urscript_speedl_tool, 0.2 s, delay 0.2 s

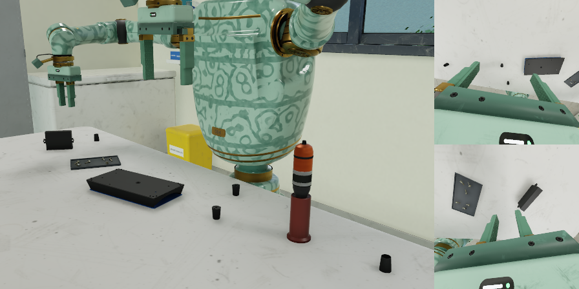R -496 221 1382, 0 100 0, -84 0 55, 36. L -93 74 781, 0 100 1, -66 0 75, 110. Base. Camera 395, 0 25 97, 100 0 0

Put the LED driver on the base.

speedl(in_tool([0.028, 0.134, 0.128, 0.01, 0.01, 1.38]), a=5) # right
rq_move(171) # right
speedl(in_tool([0.000, 0.000, 0.000, 0.00, 0.00, 0.00]), a=5) # left
rq_move(0) # left
set_base([0.000, 0.000, 0.00])
